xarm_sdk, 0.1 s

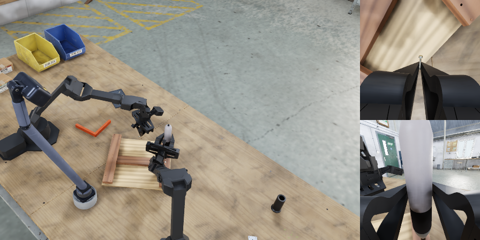R 411 -97 190, 89 46 0, 46 -89 1, 32. L 408 69 74, 0 0 -100, 23 97 0, 2. Camera -453 -778 1339, 59 43 -69, 66 -74 10
right.set_servo_cartesian([410.9, -97.3, 190.0, 101.4, -89.3, 105.8])
right.set_gripper_position(415)
left.set_servo_cartesian([407.7, 69.4, 74.2, 179.9, 0.1, 166.9])
left.set_gripper_position(23)

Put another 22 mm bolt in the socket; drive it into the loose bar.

right.set_servo_cartesian([410.9, -97.3, 190.0, 101.1, -89.3, 106.1])
right.set_gripper_position(286)
left.set_servo_cartesian([389.6, 50.2, 61.9, 180.2, 0.5, 159.8])
left.set_gripper_position(0)
